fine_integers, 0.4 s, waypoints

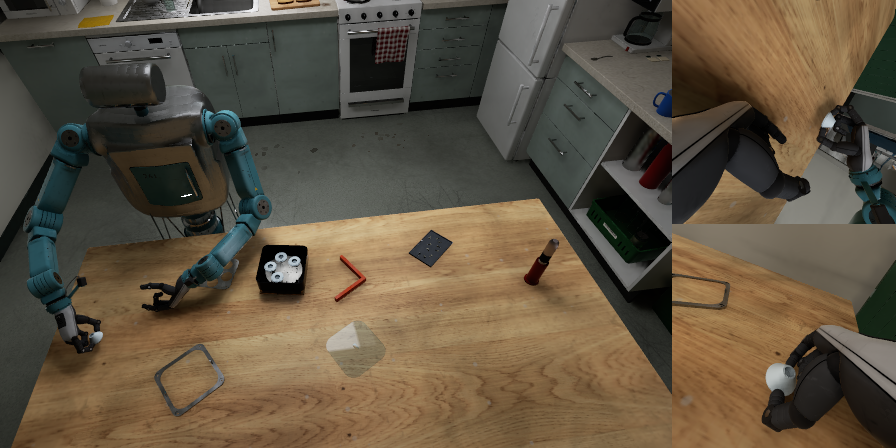R 626 -197 791, 0 43 -91, 100 0 0, 22, tips 16 22 107, 17 72 107, 6 45 63. L 521 -57 833, 0 -97 22, -38 21 90, 37, tips 15 -11 125, 15 -83 126, 6 -43 74. Base. Camera 1250 499 1902, -66 6 -75, 12 99 -3
62599,-19738,79053,-19777,-19772,-4392,2161,1630,2181,10714,1671,7193,10697,628,4491,6297,52136,-5661,83344,13269,-2604,3294,3746,1500,-1085,12479,1487,-8313,12550,633,-4349,7419,0,0,0

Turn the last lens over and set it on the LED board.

58188,-19234,80893,-16687,-16783,-8139,666,1678,3083,10445,1776,6421,10454,629,4493,6288,52175,-5971,83341,13271,-2601,3295,3779,1504,-1056,12479,1484,-8366,12581,631,-4404,7374,-17,25,4
